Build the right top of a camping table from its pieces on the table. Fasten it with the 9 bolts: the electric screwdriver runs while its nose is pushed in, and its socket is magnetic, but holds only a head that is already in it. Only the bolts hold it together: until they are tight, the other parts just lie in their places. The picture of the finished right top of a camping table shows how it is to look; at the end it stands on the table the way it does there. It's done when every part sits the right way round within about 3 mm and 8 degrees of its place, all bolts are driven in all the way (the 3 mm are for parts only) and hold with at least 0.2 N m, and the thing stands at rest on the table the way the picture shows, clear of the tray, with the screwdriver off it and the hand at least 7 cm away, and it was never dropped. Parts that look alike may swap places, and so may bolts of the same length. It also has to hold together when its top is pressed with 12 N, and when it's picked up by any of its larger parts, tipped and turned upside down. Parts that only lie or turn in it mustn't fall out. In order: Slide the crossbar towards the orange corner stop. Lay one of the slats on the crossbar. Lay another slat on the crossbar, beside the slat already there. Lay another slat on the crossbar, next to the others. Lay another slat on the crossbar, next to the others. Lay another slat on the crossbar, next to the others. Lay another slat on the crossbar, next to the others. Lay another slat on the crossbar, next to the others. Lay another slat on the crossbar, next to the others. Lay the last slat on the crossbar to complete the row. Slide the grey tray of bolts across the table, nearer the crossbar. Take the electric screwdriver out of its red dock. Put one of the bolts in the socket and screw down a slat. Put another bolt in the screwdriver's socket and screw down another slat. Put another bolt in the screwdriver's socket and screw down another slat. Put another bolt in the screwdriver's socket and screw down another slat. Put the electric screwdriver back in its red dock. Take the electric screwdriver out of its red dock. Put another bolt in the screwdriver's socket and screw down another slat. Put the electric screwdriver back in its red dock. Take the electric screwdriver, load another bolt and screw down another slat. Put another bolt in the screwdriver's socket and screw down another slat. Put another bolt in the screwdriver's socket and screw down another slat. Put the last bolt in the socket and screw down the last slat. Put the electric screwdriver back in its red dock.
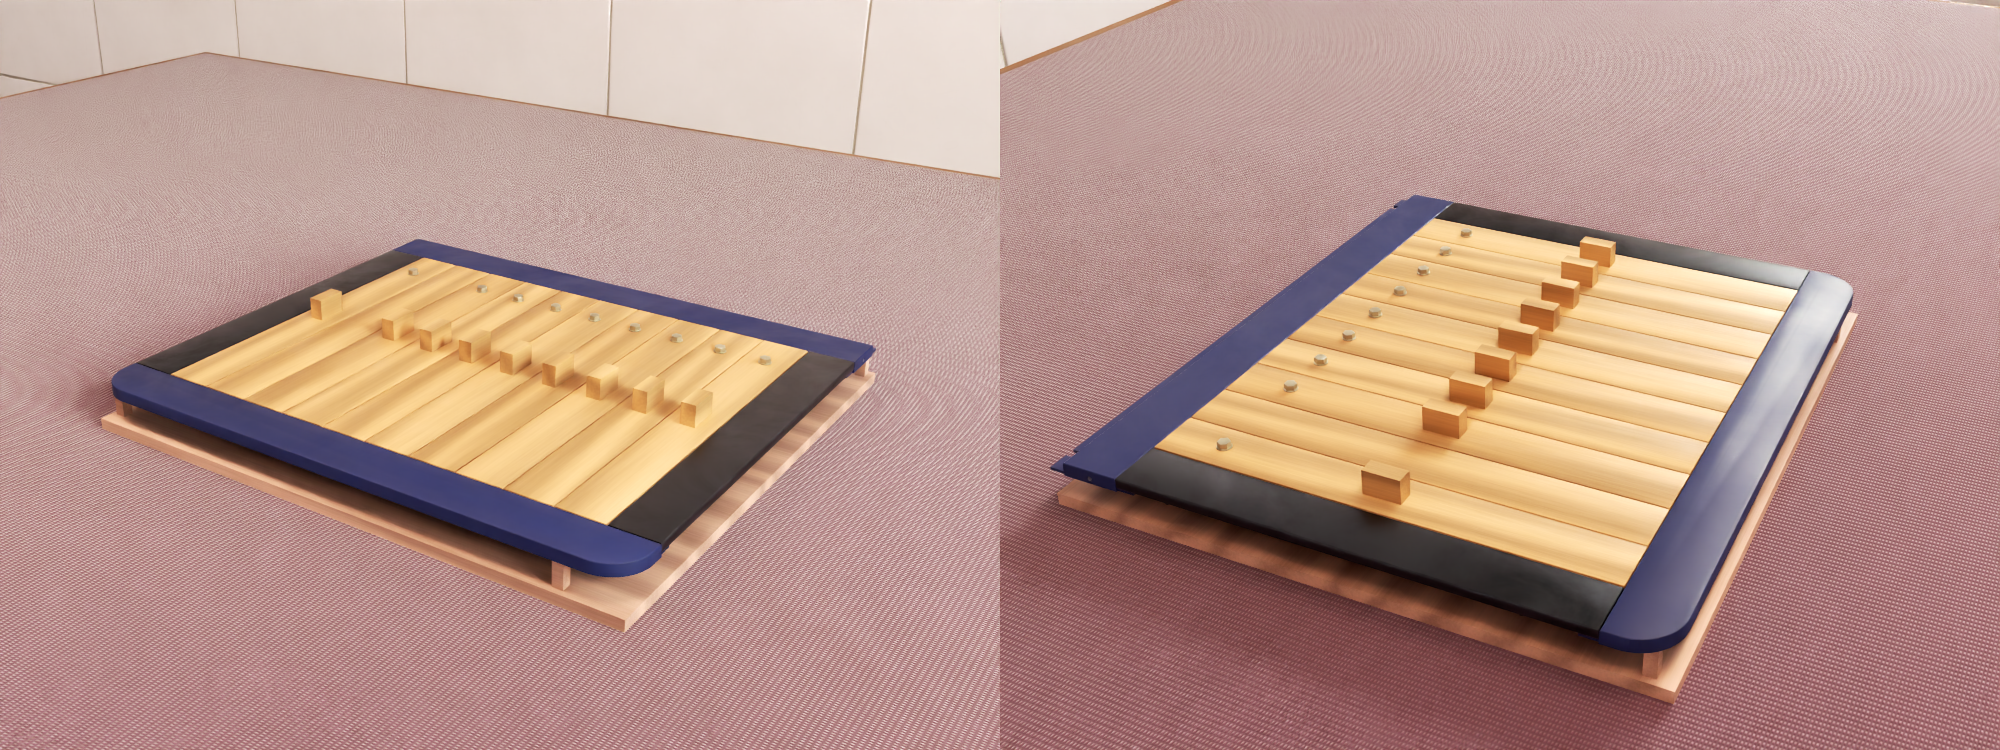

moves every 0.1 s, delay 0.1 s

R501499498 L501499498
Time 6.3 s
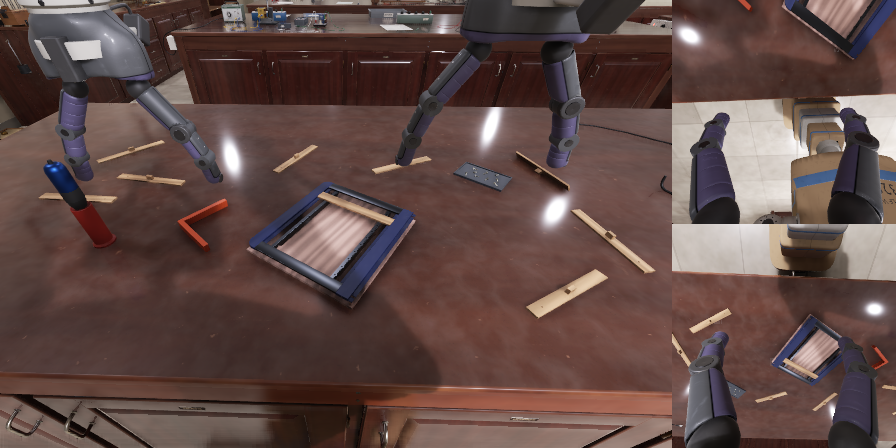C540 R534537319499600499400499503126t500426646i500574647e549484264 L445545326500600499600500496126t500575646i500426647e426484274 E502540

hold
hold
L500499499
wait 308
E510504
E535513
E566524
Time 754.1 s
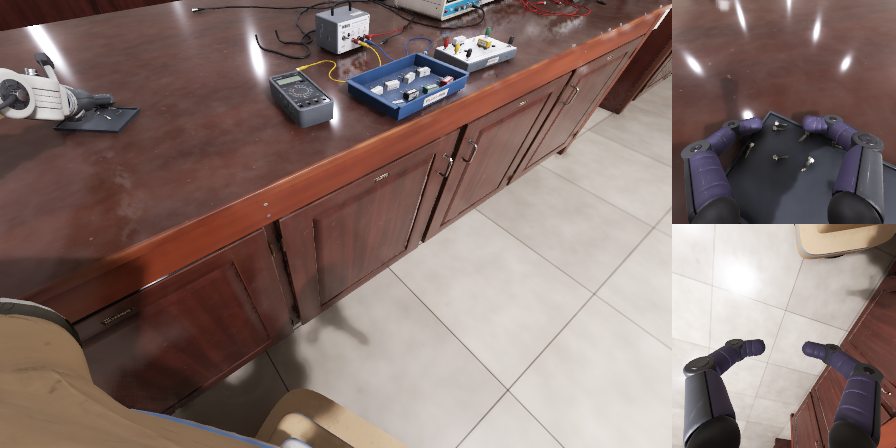C550 R622577268498600500421499561039t500472630i500527631e619503215 L353595418464550579591500541042t500527629i500469632e378546309 E528550

Li500507498
hold
hold
L500498499500500500500
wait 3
Li500505498
Li500505499
hold
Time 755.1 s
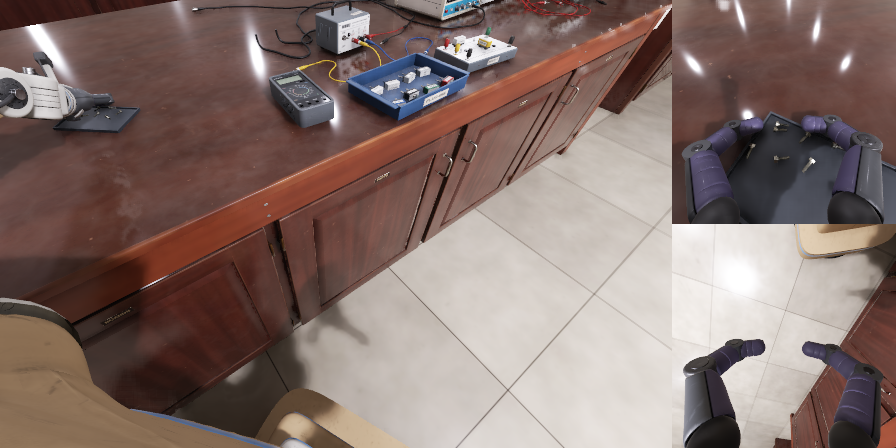C550 R622577268498600499421499561039t500472630i500527631e619503215 L352595418464550579591500541040t500527630i500470632e378546309 E528550

Li500504499
hold
Lt500501501
hold
Lt500501500
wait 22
L501499500
L499499501
L497499503
L496499505
L496499504t500503501i500499500
L496499502i500497500
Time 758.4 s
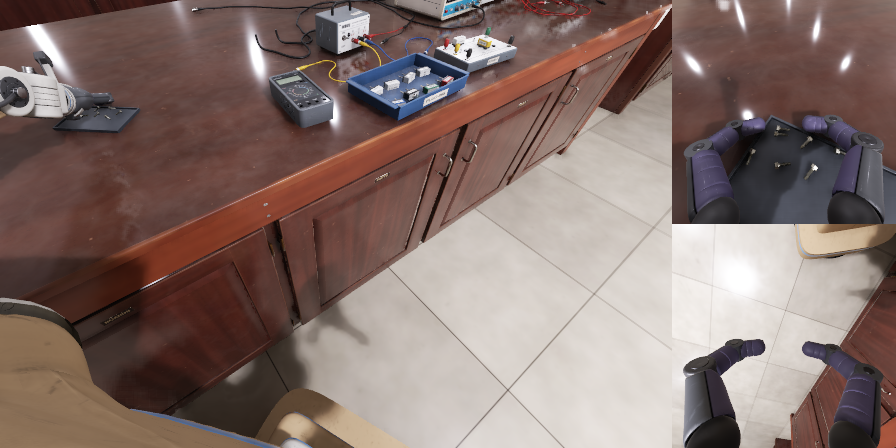C550 R622577268498600499421499561039t500472630i500527631e619503215 L351595420464550579591500541038t500528630i500473630e380547311 E528550

L497499501
L499500500t500501500
L500500499
hold
L500499499
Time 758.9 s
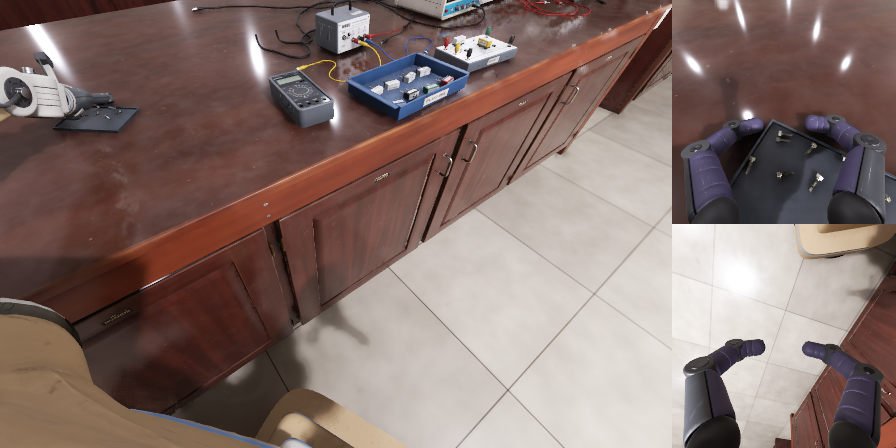C550 R622577268499600499421499561039t500472630i500527631e619503214 L350596421464550579591500541044t500530630i500470630e381548312 E528550

hold
hold
hold
hold
hold
hold
hold
hold
Li500501501
hold
Lt500501500
hold
hold
Lt500499500
hold
hold
Li500499500
hold
hold
Lt500501500
hold
hold
hold
hold
hold
hold
hold
Li500500499
hold
hold
hold
Li500500501
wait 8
L501501498t500499500
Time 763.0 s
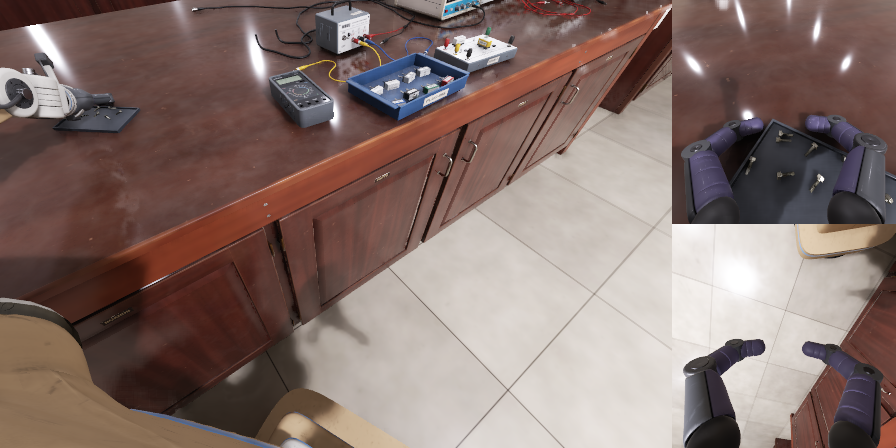C550 R622577268498600499421499561039t500472630i500527631e619503215 L350596421464550579591500541044t500531630i500470630e381548312 E528550

L501502498
hold
L500503499
hold
hold
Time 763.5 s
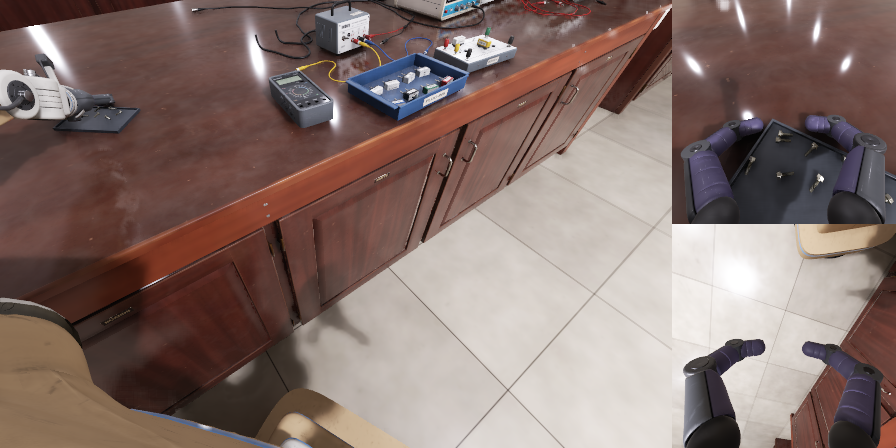C550 R622577268498600500421499561039t500472630i500527631e618503215 L350596421464549579591500541044t500530630i500470630e381549312 E528550

hold
Li500500501
L500504498
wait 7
B499498500
Lt500500501 B499497500
B499496500
B498495500
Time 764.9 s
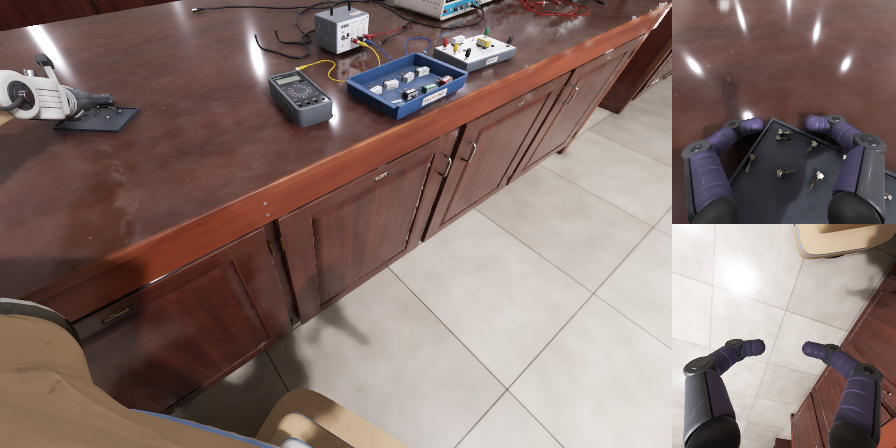C550 R622577268498600500421499561039t500472630i500527631e618503215 L350596421464549579591500541044t500530630i500470631e381549313 E528550

B497493500
L502504497 B497492500
Lt500501500 B497492500
B497491500
L505503495 B497490500
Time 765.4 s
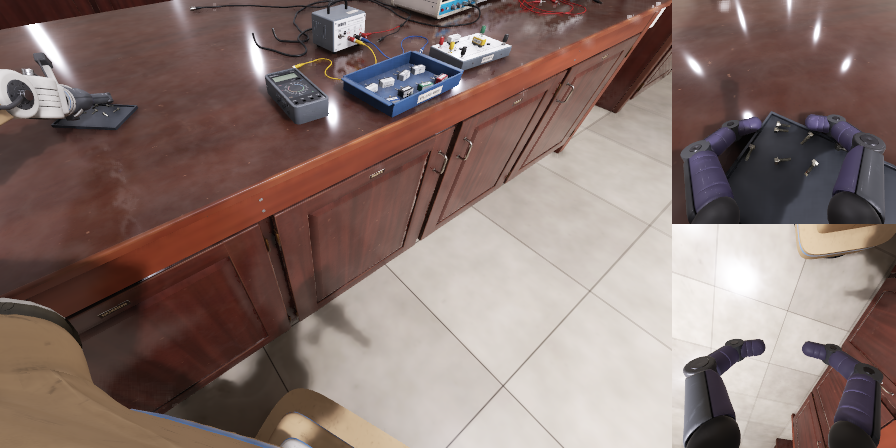C550 R622577268498600499421499561039t500472630i500527631e618503215 L349596422464549579591500542047t500531632i500467632e381549313 E528550

Li500504498 B496490500
Li500506497 B496490500
Lt500498499i500508497 B496490500
Li500509496 B496489500
Li500510496 B496490500
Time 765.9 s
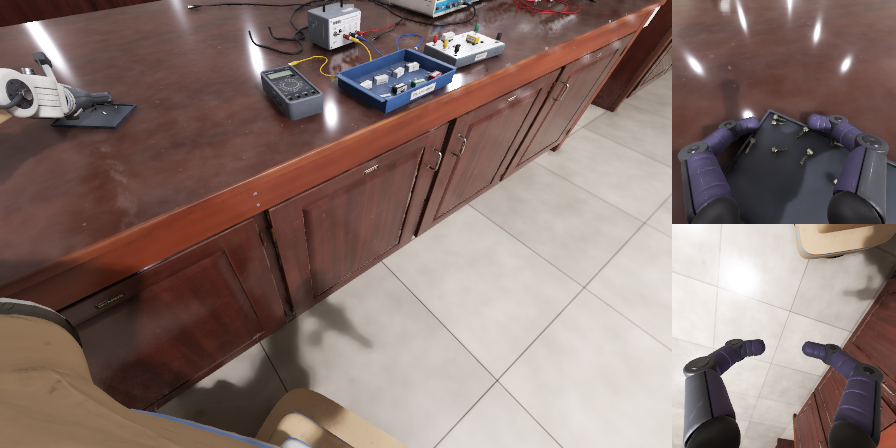C550 R622577268499600499421499561039t500472630i500527631e618503215 L349596421463549579591500542052t500533633i500465633e381549313 E528550

Lt500497498i500511495 B497490500
Lt500496498i500512495 B497491500
B497492500
Lt500496500i500511496 B497493500
L503503497i500512496 B498494500
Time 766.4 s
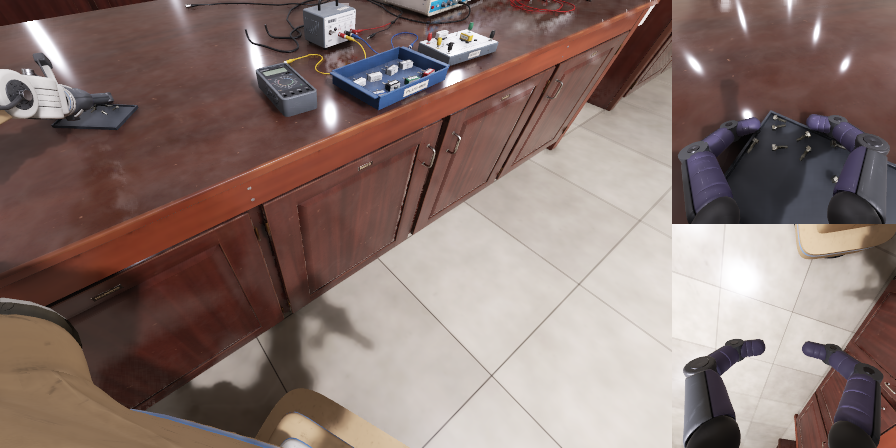C550 R622577268498600499421499561039t500472630i500527631e619503215 L349596421464549579591499542049t500533632i500467631e381549312 E528550

B498495500
Li500512495 B498496500
Lt500496499 B499497500
Li500512495
B498495500
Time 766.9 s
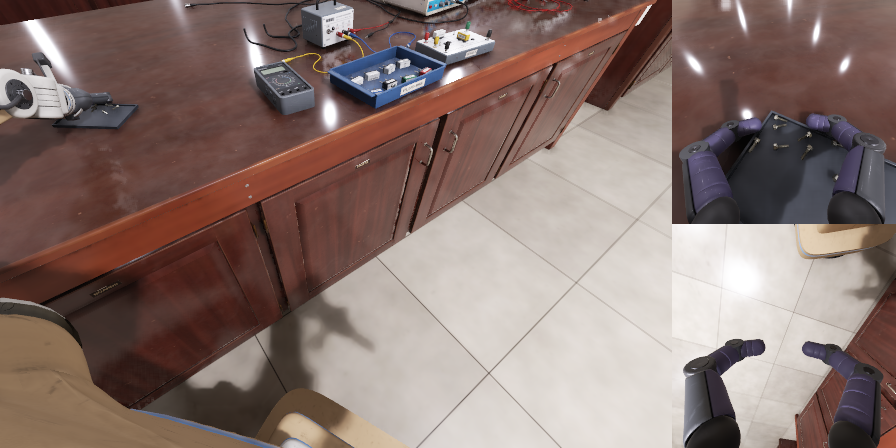C550 R622577268499600500421499561039t500472630i500527631e619503215 L349596421464549579591499542048t500532633i500468630e381549312 E528550

Li500513496 B494484500
Lt500495499 B489470500
B486461500
Lt500495497i500514494 B486461499
Li500515494 B489469499
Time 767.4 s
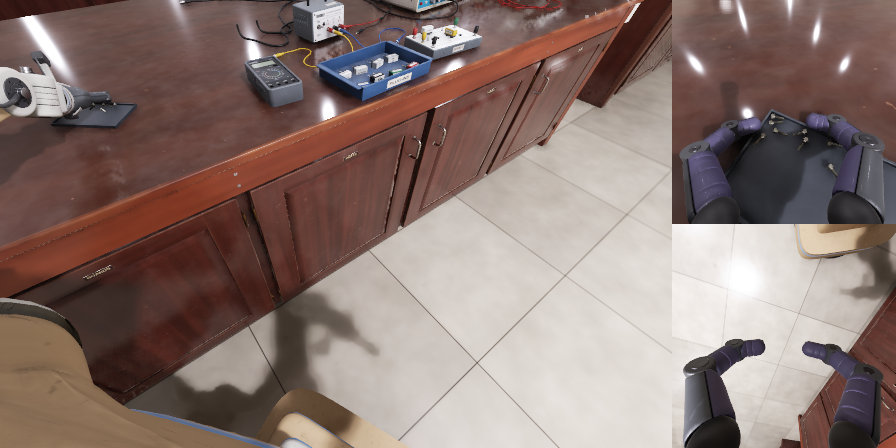C550 R622577268498600500421499561039t500472630i500527631e618503216 L349596421464549579591499542049t500532635i500467632e379548314 E528550

Lt500495496 B494484500
Li500515493
hold
hold
Lt500496499i500516493
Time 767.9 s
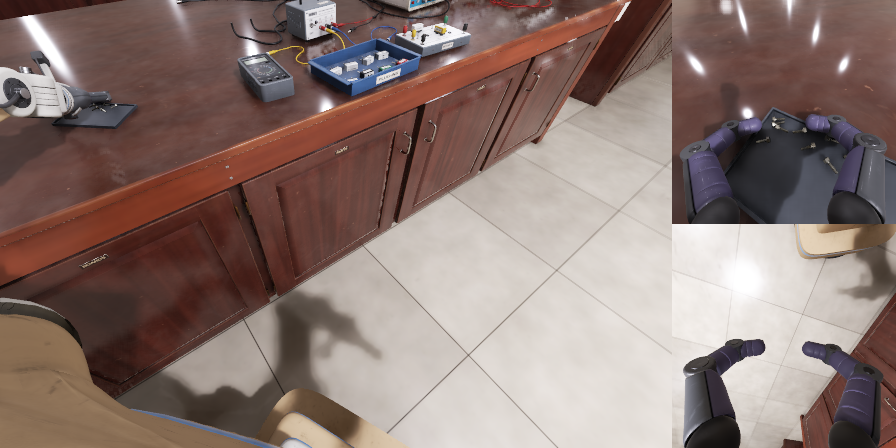C550 R622577268498600500421499561039t500472630i500527631e619503215 L349595421463549579591499542047t500532632i500468631e381548312 E528550

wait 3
Lt500495499i500517492
hold
hold
L500497499500500500500
Li500518492
hold
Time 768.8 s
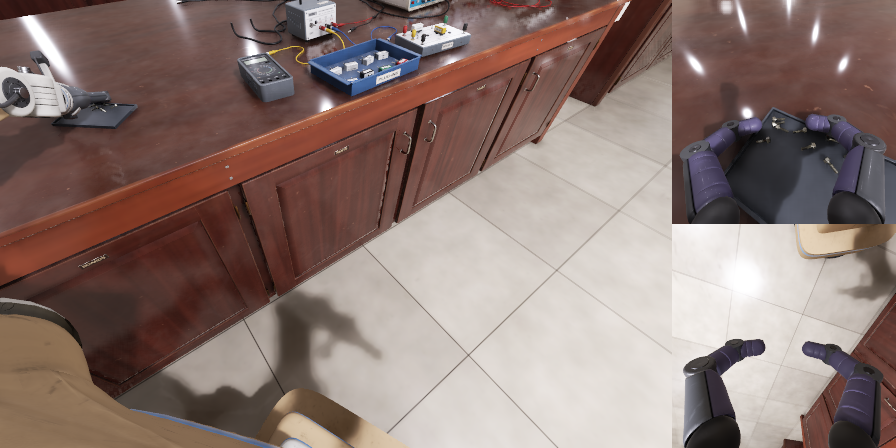C550 R622577268498600499421499561039t500472630i500527631e619503215 L348594421464549579591499542041t500531632i500473629e381548312 E528550

L500500498i500498502
Lt500499499i500488506
Lt500500499i500487506
Lt500501500i500491503
L499499499t500501501
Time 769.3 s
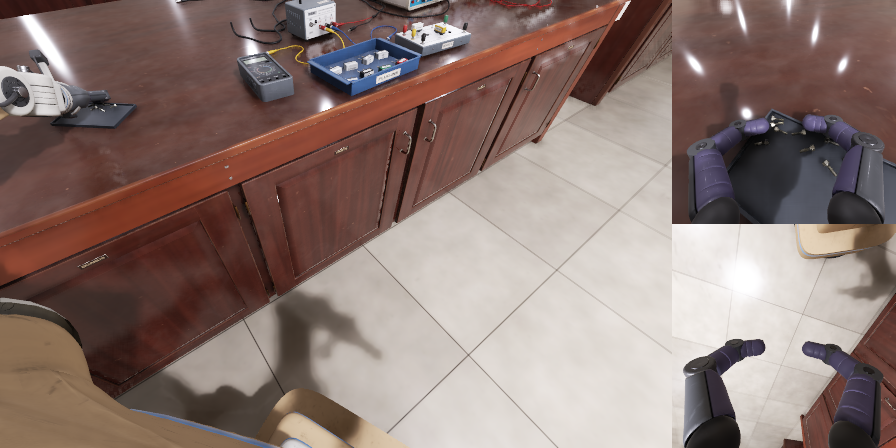C550 R622577268498600500421499561039t500472630i500527631e619503214 L349594421464549580591499542037t500528631i500474629e381548312 E528550

L498499500t500501502
L496498502t500502501i500497501
L496494502
L498489501
L501482498t500500499i500501500
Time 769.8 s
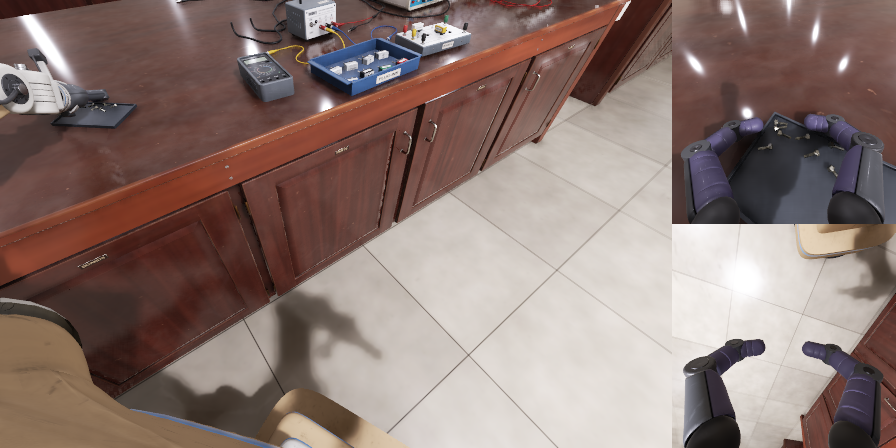C550 R622577268499600499421499561039t500472630i500527631e619503214 L347594422464549579591499542045t500531632i500469631e382548313 E528550

L505477494t500500498i500501500
L508472490
L511468487
L512467486
L512467485
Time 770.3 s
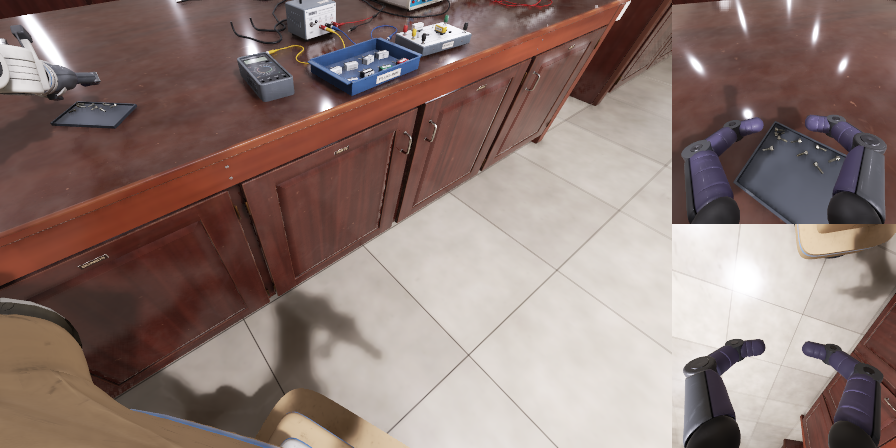C550 R622577268499600499421499561039t500472630i500527631e619503214 L351581419464549579591499542044t500531630i500470631e377543307 E528550

L510473487
L507480491
L504489495
hold
hold
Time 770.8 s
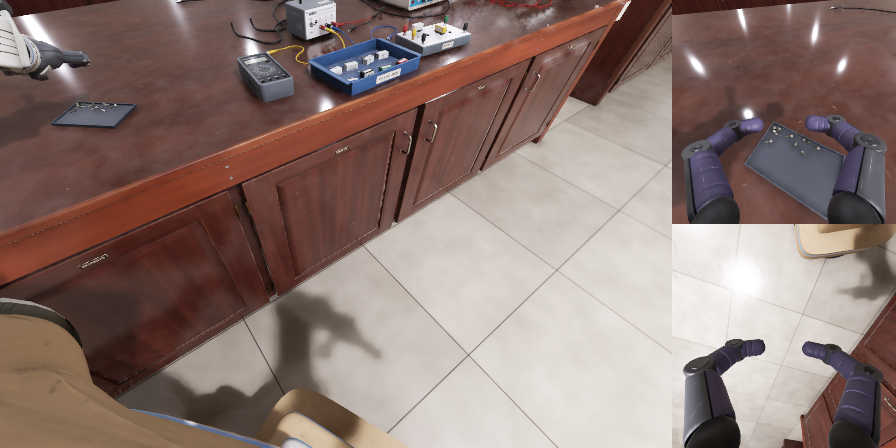C550 R622577268498600499421499561039t500472630i500527631e619503215 L355571414464549579591499542044t500531630i500470631e374540304 E528550

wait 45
Lt500501501i500499501
Lt500509509i500490509
Lt500525516i500474516
Lt500532514i500463514
Lt500530506i500469506
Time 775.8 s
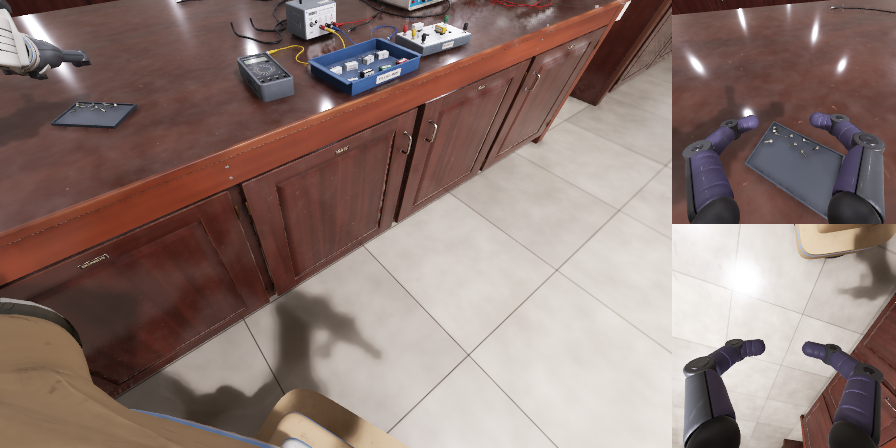C550 R622577268498600499421499561039t500472630i500527631e619503215 L355571414464549579591499542067t500542641i500458641e374540304 E528550

Lt500518500i500482500
Lt500510498
Lt500504499
Lt500502500
hold
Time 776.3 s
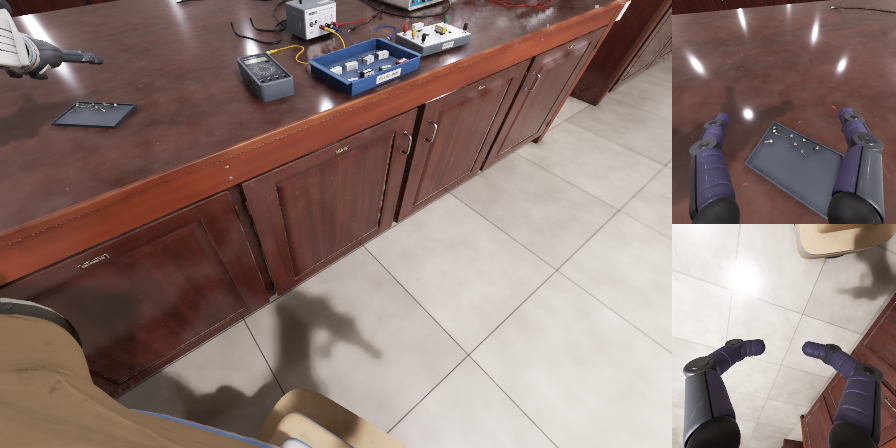C550 R622577268498600499421499561039t500472630i500527631e619503215 L355571414464549579591499542126t500574646i500426646e374540304 E528550

hold
hold
R500497499 L500495499
R500492499 L500490499e502494502
R500485498 L500484499e501487502
R500479498e498480501 L500478498e501481501
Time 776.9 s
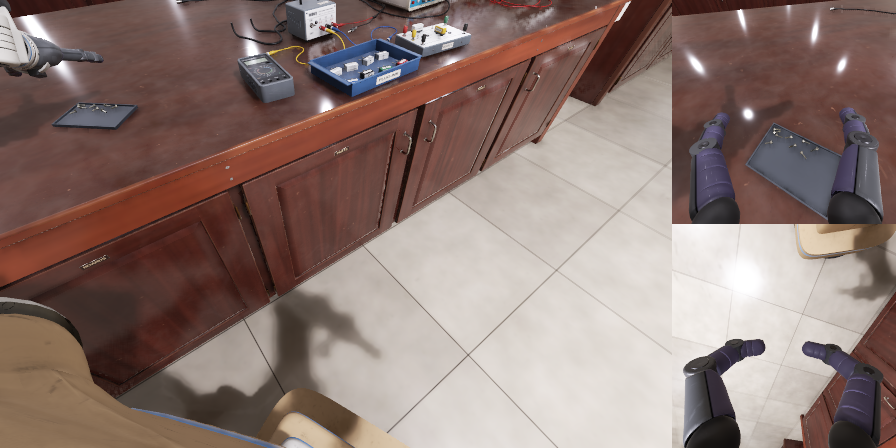C550 R622576268498600500421499561039t500472630i500527631e619504215 L355571415464549579591499542126t500575646i500426646e375541304 E528550

R500475498e497476502 L501474498e501477502
R500471499e497472502 L501469499e502473502
R500468499e497469502 L501466499e502470502
R501464499e498464502 L501461499501500500500e502465502
R501463499e499462503 L500460499e502461501
